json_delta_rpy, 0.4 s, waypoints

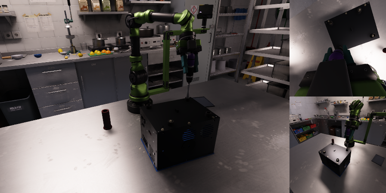R 350 97 326, 40 -12 -91, -30 -95 -1, 35. Camera 886 -369 524, -83 38 -42, 43 90 -3

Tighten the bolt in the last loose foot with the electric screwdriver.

{"arm": {"position": {"x": 4.8, "y": -3.2, "z": 21.0}, "rotation": {"roll": 0.2, "pitch": 0.8, "yaw": 0.7}, "grip": 0.00}}
